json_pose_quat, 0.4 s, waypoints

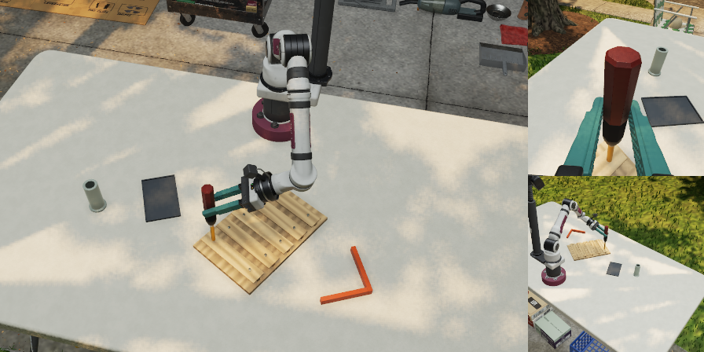R 490 -73 177, 25 -87 -43, -96 -27 1, 28. Camera 1216 227 1241, -62 -14 -77, -23 97 1
{"arm": {"position": [0.490, -0.073, 0.177], "rotation": [0.324, 0.676, -0.508, 0.425], "gripper": 0.028}}

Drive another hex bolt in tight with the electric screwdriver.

{"arm": {"position": [0.489, -0.072, 0.173], "rotation": [0.323, 0.676, -0.508, 0.425], "gripper": 0.000}}
